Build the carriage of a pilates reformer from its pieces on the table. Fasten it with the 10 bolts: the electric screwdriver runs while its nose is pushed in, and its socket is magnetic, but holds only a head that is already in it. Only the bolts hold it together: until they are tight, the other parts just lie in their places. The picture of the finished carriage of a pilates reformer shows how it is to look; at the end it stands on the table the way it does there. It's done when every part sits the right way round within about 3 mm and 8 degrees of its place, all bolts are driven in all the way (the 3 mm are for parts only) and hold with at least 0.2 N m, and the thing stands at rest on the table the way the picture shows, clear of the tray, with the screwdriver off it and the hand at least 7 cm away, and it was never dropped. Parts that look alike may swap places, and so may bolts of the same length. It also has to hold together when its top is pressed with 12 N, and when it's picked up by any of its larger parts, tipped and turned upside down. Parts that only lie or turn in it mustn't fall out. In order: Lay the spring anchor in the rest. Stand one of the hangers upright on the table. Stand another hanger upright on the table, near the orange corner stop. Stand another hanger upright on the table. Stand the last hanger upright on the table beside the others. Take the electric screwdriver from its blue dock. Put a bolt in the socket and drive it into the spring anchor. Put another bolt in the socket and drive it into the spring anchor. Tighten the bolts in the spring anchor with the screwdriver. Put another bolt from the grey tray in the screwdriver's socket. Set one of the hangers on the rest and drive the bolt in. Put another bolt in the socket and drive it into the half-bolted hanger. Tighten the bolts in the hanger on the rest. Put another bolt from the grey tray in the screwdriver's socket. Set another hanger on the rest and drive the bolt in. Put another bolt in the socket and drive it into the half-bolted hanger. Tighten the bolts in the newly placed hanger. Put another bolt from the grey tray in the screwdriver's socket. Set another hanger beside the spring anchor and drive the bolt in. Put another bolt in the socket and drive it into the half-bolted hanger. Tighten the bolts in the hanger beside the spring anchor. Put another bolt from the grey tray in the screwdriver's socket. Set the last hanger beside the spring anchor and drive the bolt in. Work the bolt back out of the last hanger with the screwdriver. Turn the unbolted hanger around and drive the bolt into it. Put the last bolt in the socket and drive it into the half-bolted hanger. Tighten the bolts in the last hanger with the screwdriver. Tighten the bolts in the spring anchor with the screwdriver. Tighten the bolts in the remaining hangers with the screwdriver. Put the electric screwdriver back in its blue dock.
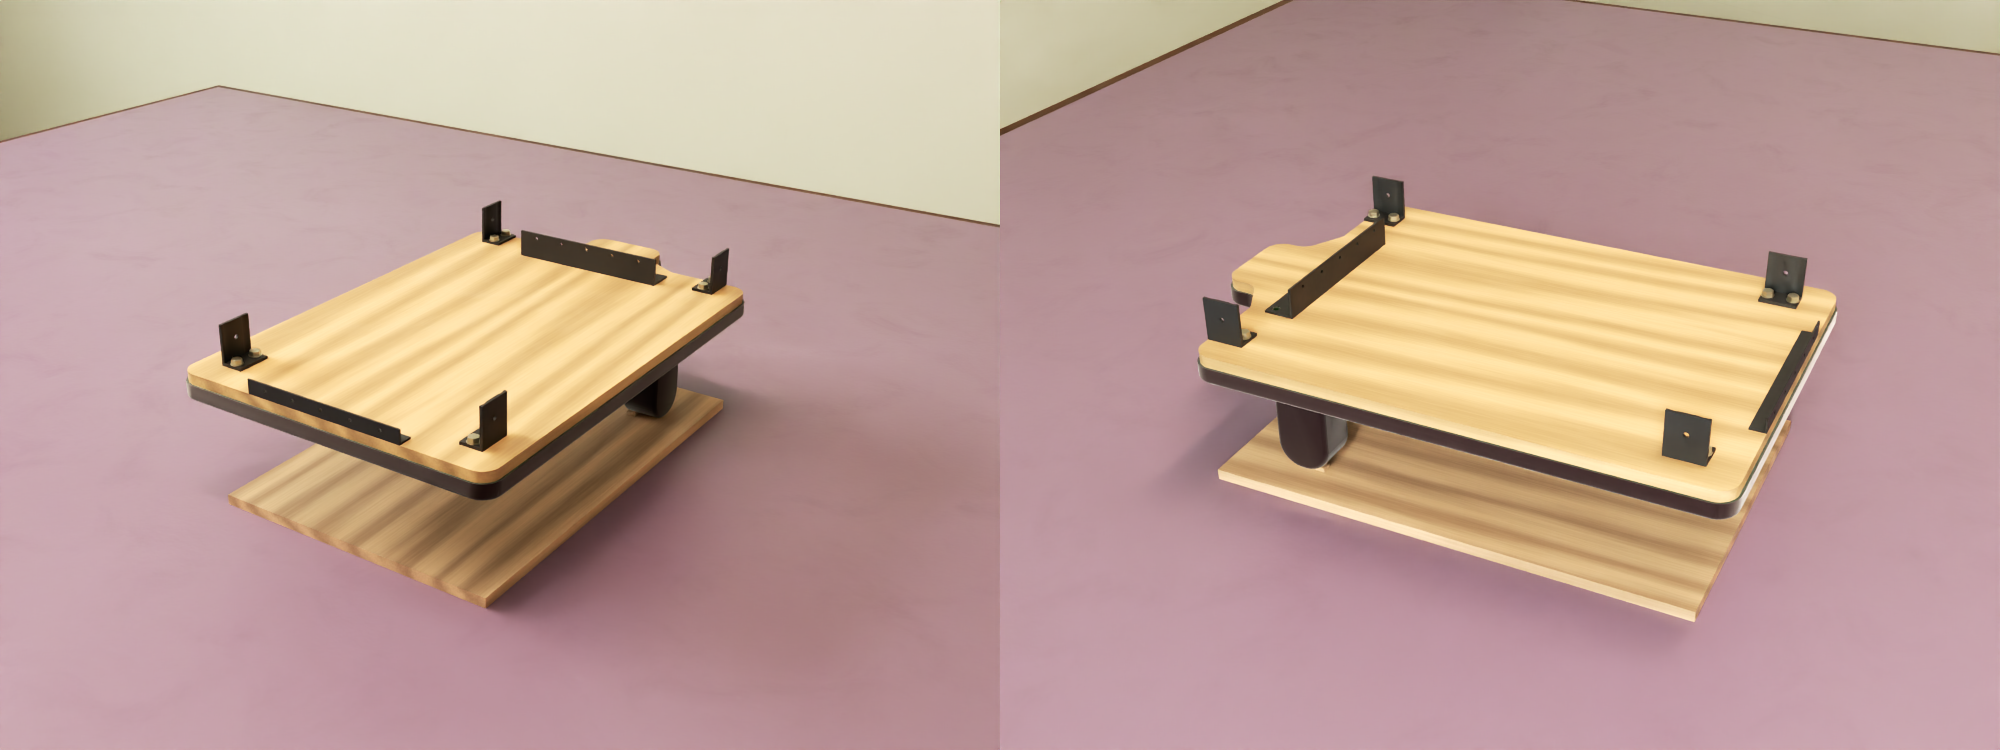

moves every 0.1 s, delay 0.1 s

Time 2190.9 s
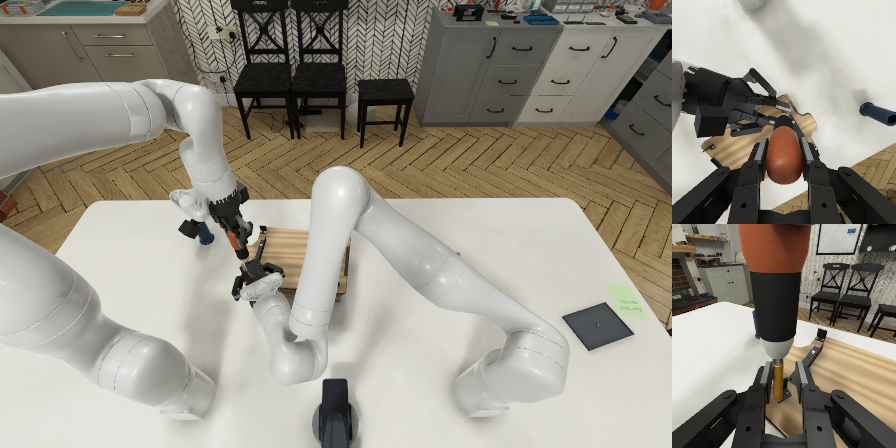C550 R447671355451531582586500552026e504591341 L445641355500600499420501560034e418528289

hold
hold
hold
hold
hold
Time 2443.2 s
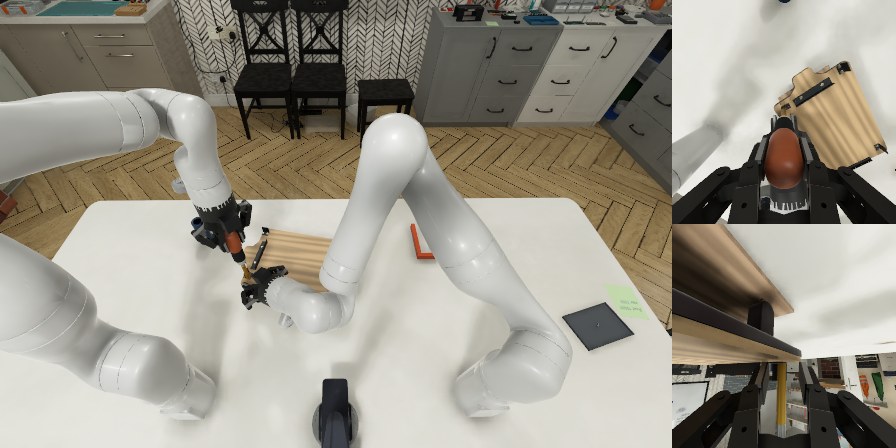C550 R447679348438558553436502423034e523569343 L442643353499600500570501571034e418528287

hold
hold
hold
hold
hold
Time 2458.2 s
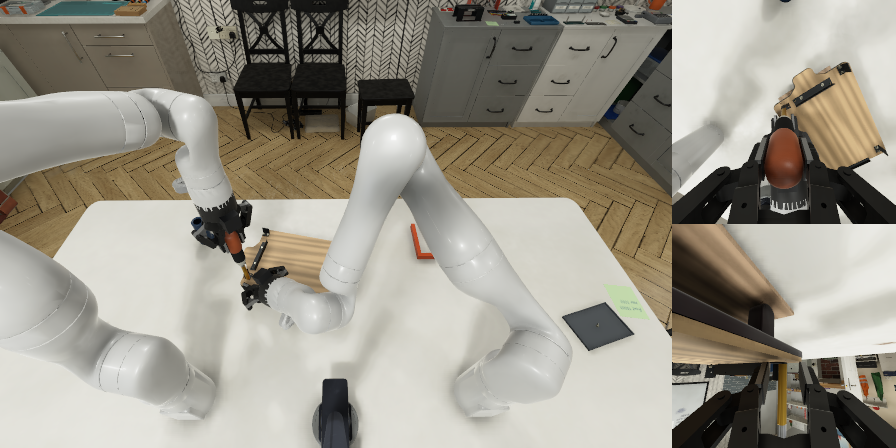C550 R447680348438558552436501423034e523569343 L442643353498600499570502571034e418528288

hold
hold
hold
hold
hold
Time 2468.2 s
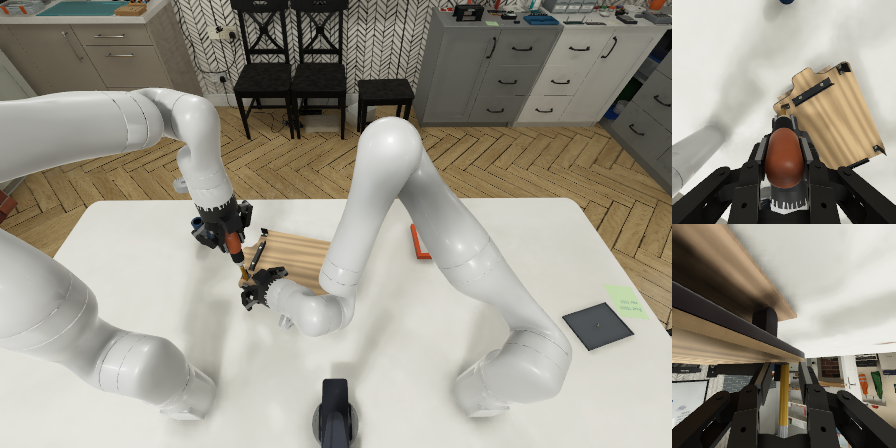C550 R446680348437557553436502423033e522570343 L441643353497600499570503571034e418528288

R502508500 L502493501
R502509499
R503510499 L502493501
R503511499 L502492501
hold
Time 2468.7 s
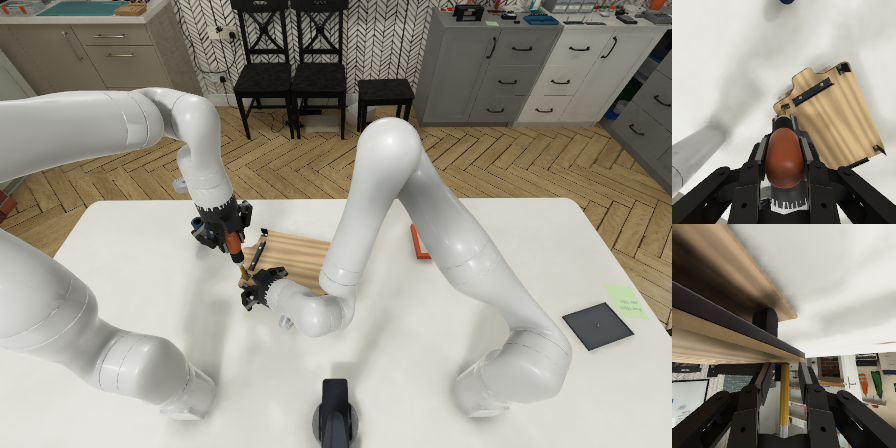C550 R447680348437557553436502423033e522570343 L441643353497600499570503571034e418528288

R502512499
R502513499 L502491501
hold
R503514499
hold
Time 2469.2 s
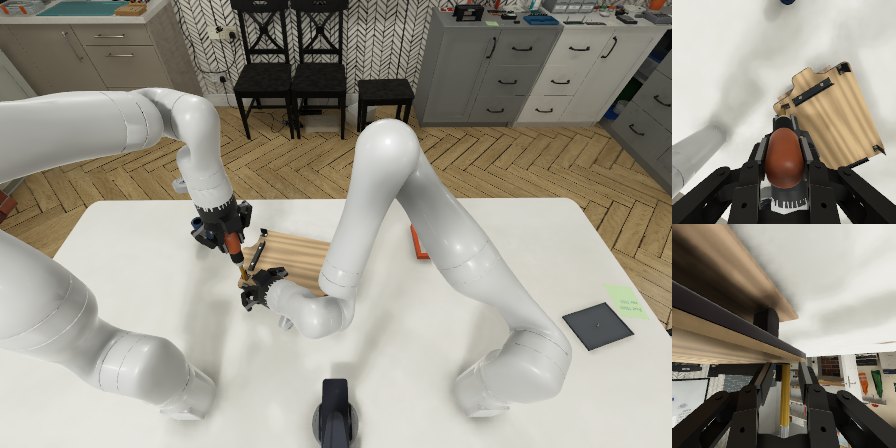C550 R446680348437556554436502423033e521571343 L441643352496600499570503571034e418528288

hold
L503490502
hold
R504514499
hold
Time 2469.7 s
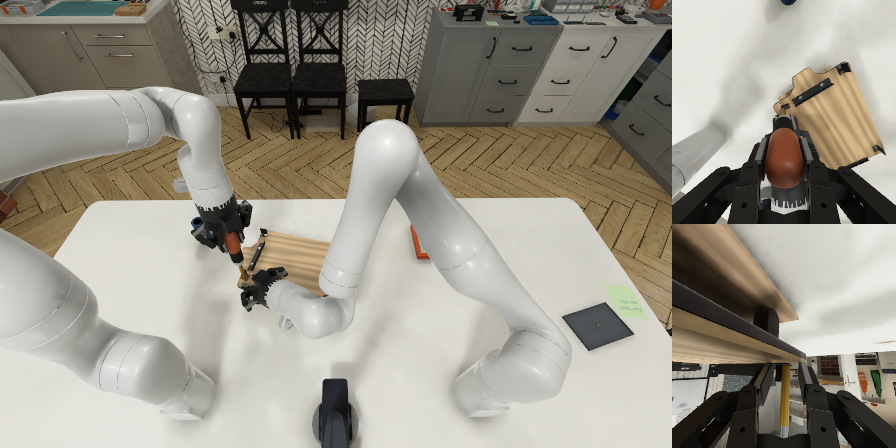C550 R446680348437556554436502423033e521571343 L441643352496600499570504571034e418528288

hold
hold
hold
hold
hold
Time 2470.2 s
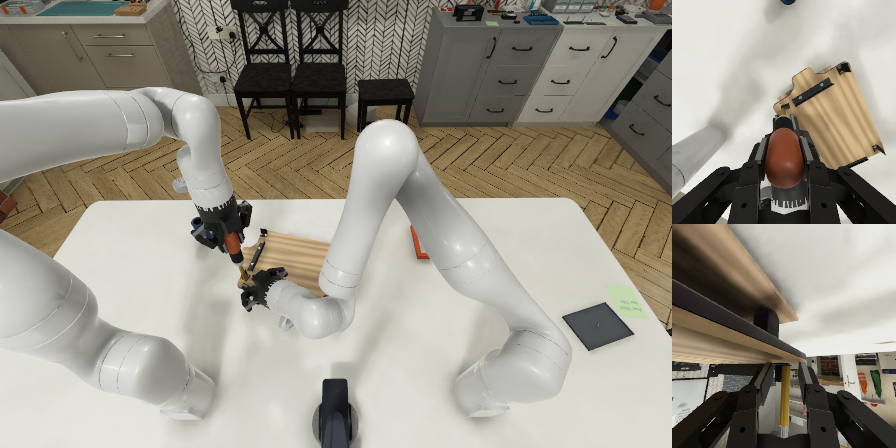C550 R446680348437556554436502423033e521571343 L441643352496600499570503571034e418528288

hold
hold
hold
hold
hold
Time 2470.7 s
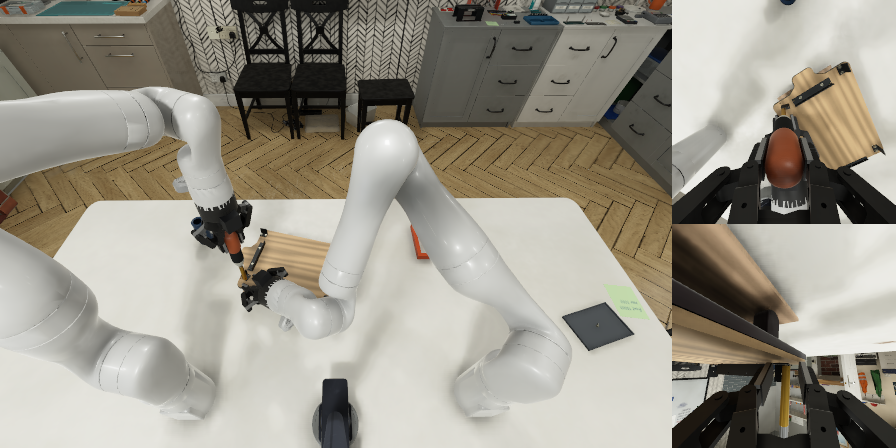C550 R446680348437556554436502423033e521571343 L441643352496600499570503571034e418528288

hold
hold
hold
hold
L503491502
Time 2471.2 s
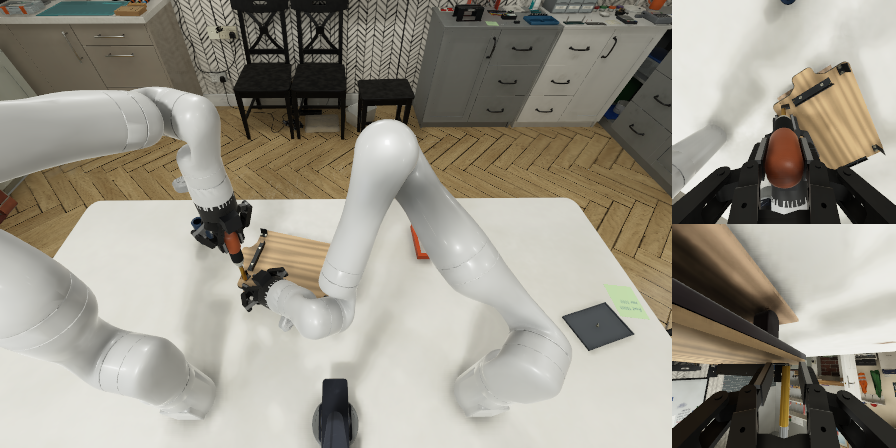C550 R446681348437556554436502423033e521571343 L441643352496600499570503571034e418528288

hold
R504515499
L503490502
R504516499
R504517499 L503489502
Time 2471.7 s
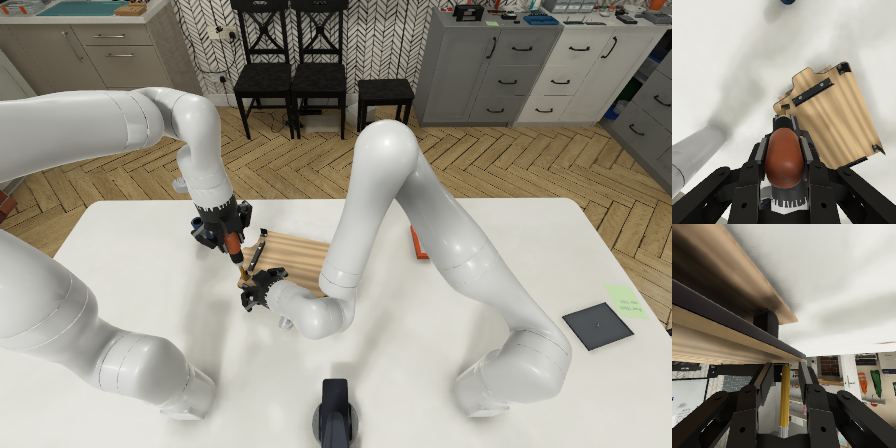C550 R446681348437556554436502423033e521571343 L441643352496600499570503571034e418528288

R504518499 L503489502
hold
R505519500 L503488503
R506518499
R506519499 L503487502
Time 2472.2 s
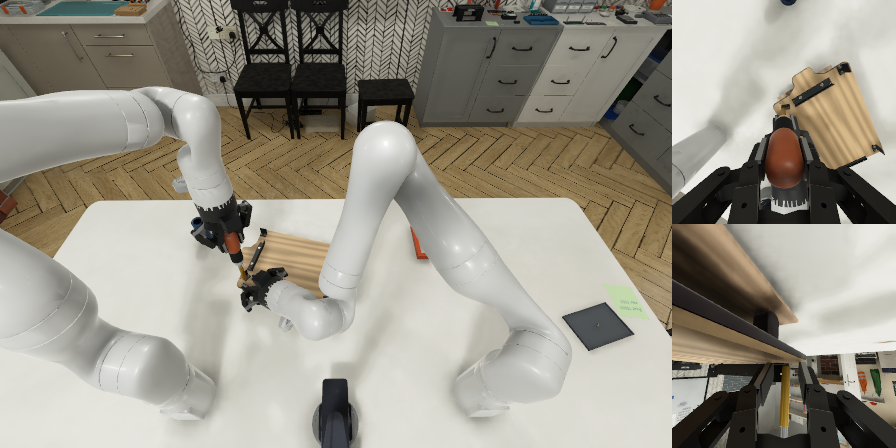C550 R446680348436555554436502423033e521572343 L441643352496600499570504571034e418528288

L503488502
hold
hold
hold
hold
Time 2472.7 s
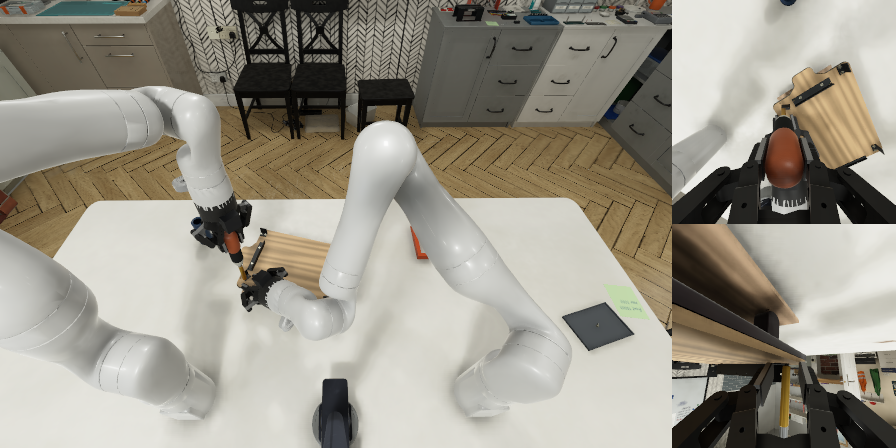C550 R446680348436555554437502423034e521572343 L441642352496600499570503571034e418528288

hold
R505521499
R506519499
hold
hold
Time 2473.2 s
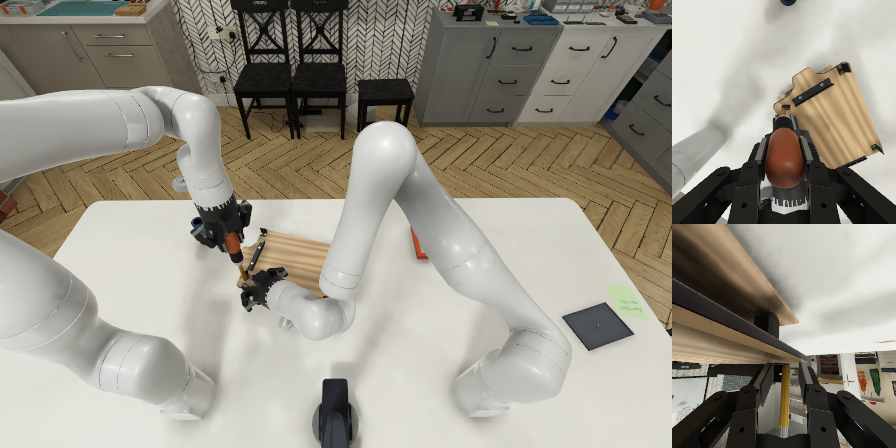C550 R446680348436555554437502423034e521572343 L441642352496600499570503571034e418528288

hold
hold
hold
hold
hold
